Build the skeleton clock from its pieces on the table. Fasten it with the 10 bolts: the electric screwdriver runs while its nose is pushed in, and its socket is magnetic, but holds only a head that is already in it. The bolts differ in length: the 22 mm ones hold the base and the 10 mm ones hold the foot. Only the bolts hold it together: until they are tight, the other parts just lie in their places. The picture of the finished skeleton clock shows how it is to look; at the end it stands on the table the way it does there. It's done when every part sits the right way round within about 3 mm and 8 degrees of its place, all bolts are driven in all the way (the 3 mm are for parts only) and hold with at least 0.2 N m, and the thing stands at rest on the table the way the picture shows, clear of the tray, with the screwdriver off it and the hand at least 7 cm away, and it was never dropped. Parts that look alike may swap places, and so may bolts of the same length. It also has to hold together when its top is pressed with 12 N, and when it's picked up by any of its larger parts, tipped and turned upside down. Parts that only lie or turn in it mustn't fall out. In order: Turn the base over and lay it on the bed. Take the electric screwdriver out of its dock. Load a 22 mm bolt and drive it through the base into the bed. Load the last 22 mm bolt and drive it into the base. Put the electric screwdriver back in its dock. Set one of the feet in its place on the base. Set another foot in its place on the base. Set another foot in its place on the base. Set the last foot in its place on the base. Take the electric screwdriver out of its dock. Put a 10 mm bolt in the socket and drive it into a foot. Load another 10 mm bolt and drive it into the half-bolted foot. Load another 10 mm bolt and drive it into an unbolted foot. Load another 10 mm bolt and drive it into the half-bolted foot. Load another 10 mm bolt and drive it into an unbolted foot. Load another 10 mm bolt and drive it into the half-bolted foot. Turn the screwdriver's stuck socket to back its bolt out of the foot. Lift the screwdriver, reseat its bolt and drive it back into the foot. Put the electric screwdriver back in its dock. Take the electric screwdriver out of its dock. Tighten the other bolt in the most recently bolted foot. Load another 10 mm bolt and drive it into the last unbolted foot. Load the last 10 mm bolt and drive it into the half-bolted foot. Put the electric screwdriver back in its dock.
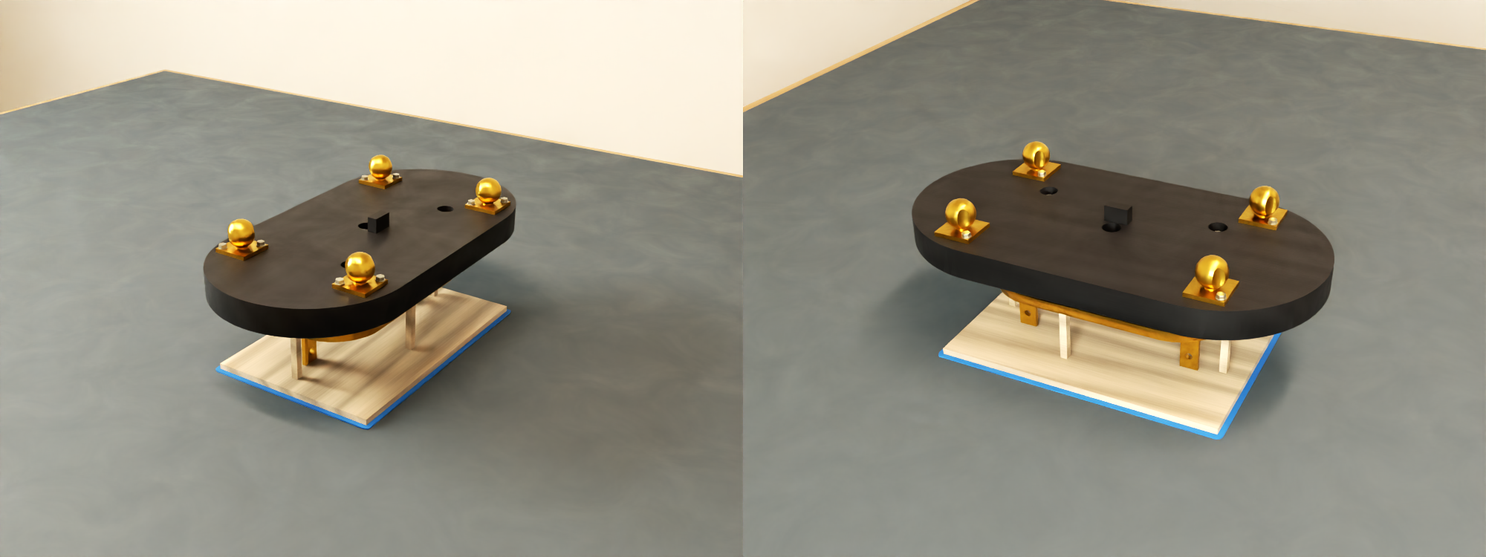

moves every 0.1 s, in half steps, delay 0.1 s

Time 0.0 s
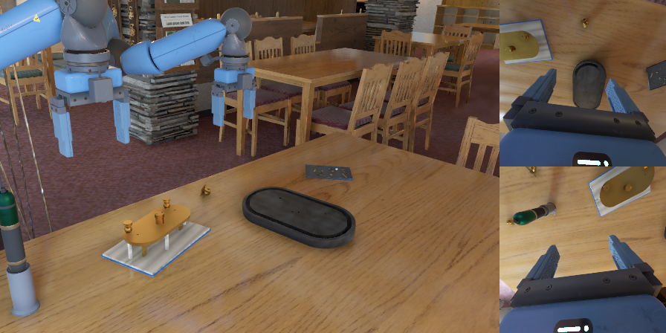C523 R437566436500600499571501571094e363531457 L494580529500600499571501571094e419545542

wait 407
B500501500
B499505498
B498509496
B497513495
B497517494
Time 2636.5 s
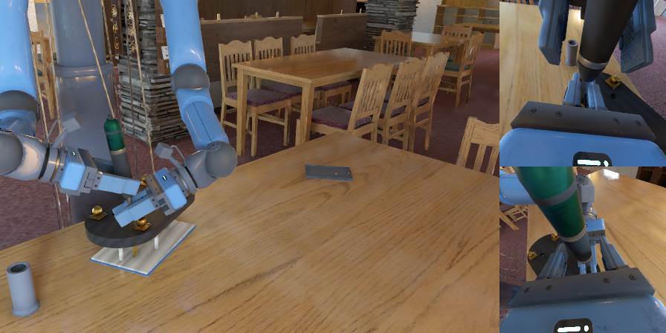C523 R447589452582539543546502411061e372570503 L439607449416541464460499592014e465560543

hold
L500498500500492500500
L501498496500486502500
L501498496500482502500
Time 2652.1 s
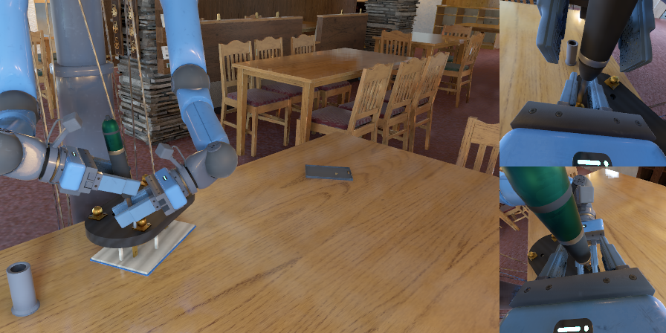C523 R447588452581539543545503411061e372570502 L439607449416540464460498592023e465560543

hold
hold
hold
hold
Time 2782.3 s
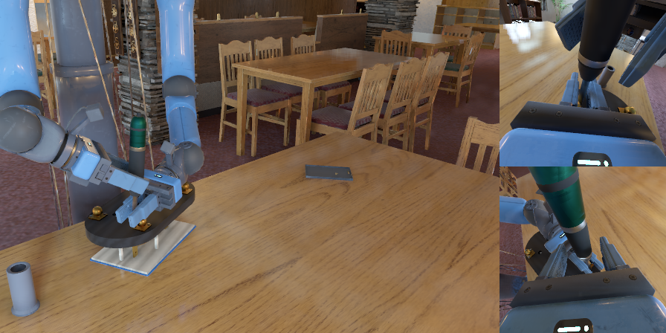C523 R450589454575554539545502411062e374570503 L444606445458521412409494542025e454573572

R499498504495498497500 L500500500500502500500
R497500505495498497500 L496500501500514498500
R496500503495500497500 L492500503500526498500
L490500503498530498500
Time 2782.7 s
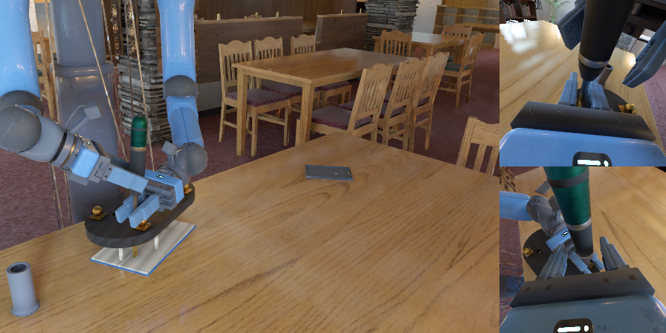C523 R449589455576554537546498411062e373571504 L443606446452521415413495548023e455572571

L491498505498532498500
L493498505498532498500
L493498505498532498500
L491500507498532498500
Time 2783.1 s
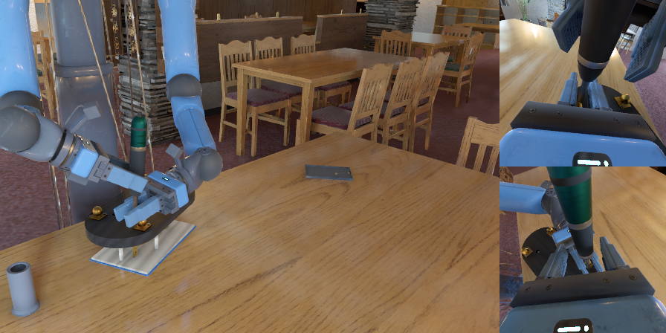C523 R449589455576553537545497411062e373571505 L441606446433520428426497567023e458570563

L493500507497532496500
L495500507497532496500
L497498507498532498500
L497500509498532498500
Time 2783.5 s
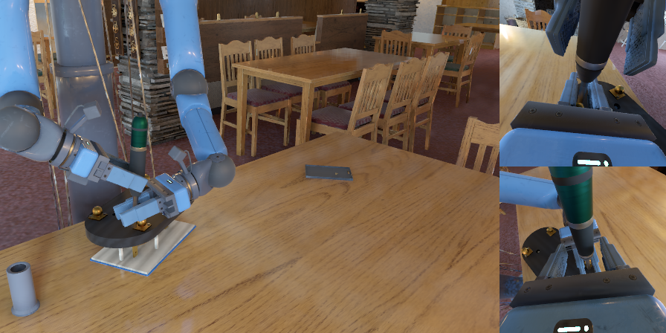C523 R449589455576553537545497411062e373571505 L440606448418520446445500583023e463565551

L495500509498532498500
L495498505498520498500
L498498502
hold
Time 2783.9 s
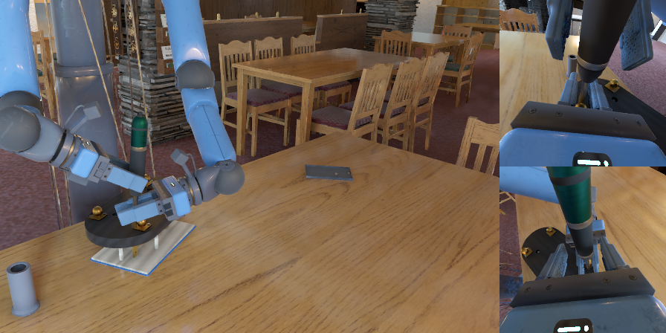C523 R449589454576553537545497411062e373571505 L439606449410519460460502592023e468557539

hold
hold
hold
hold
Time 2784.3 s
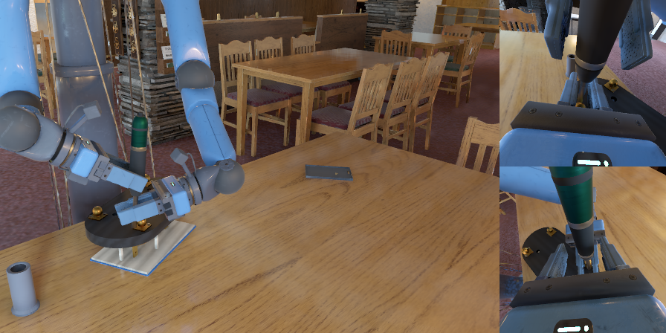C523 R449589455576553537545497411062e373571505 L439606449410520460460503592023e468557539

hold
hold
hold
hold
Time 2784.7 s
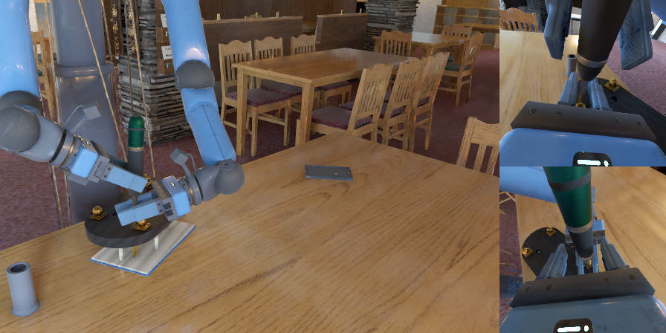C523 R449589455576553537545497411062e373571505 L439606449410520460460502592023e468557539

hold
hold
hold
hold
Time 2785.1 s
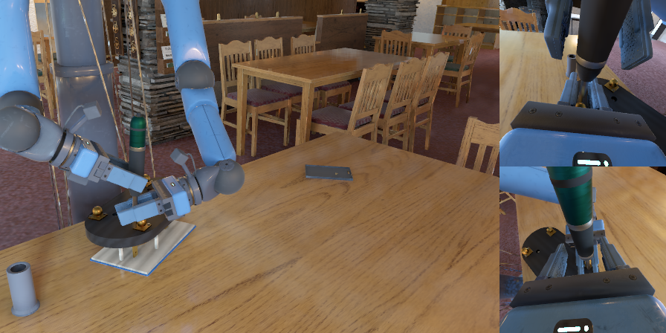C523 R449589455576553537545497411062e373571505 L439606449410520460460502592023e468557539

hold
hold
hold
hold
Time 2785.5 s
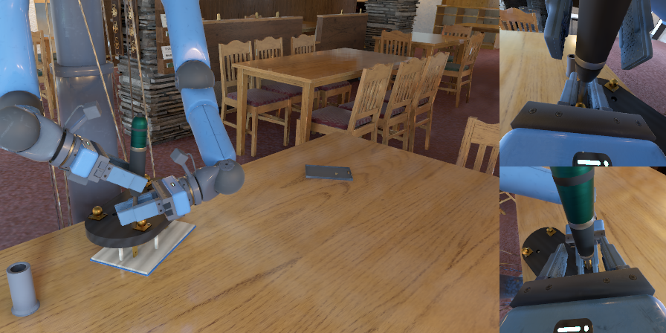C523 R449589455576553537545497411062e373571505 L439606449410520460460503592023e468557539

hold
hold
hold
hold
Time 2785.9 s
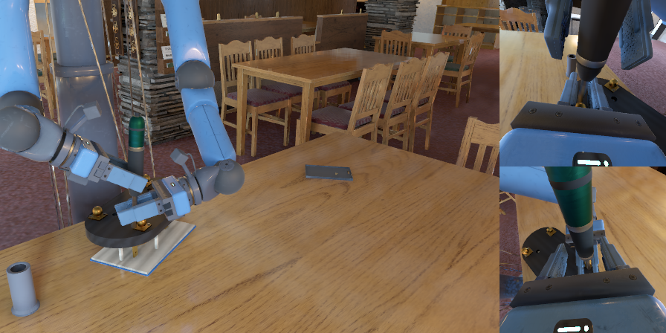C523 R449589455576553537545497411062e373571505 L439606449410520460460502592023e468557539

hold
hold
hold
hold
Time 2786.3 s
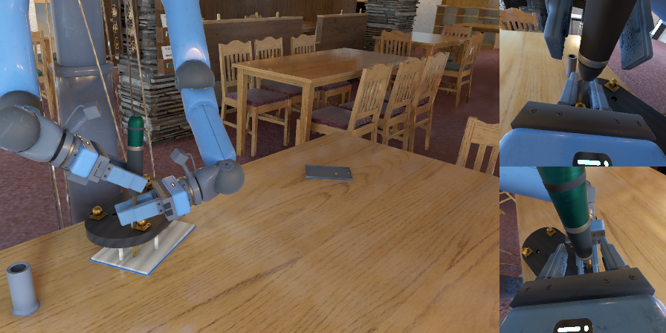C523 R449589455576553537545497411062e373571505 L439606449410520460460502592023e468557539

hold
hold
hold
hold
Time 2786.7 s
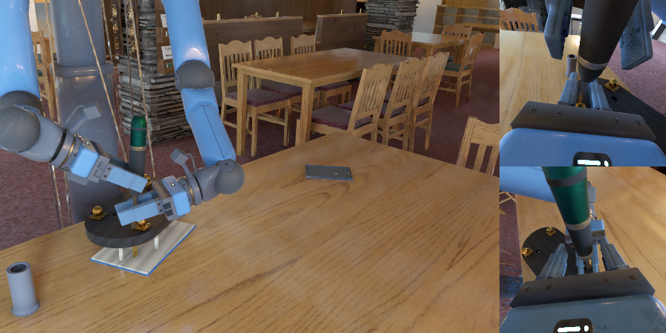C523 R449589455576553537545497411062e373571505 L439606449410520460460502592023e468557539

hold
hold
hold
hold
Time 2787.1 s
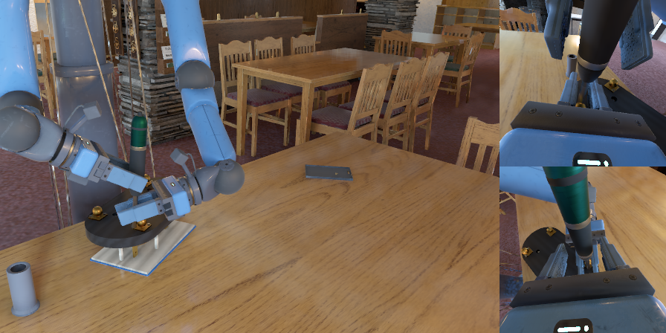C523 R449589455576553537545497411062e373571505 L439606449410520460460502592023e468557539

L500500500502502500500
L500500500504502501500
L500498498
L500500500502500502500
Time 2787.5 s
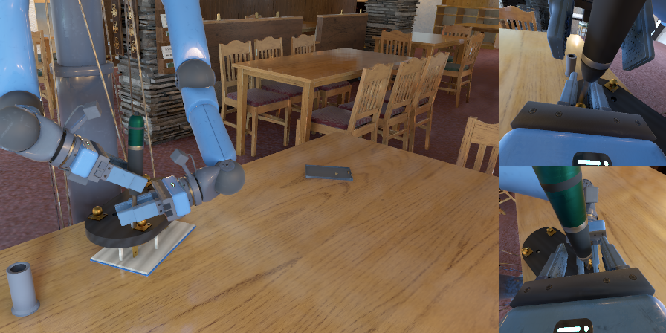C523 R449589455576553537545497411062e373571505 L439606449410520462461501592023e469556538

hold
hold
L500498500500500500477
hold
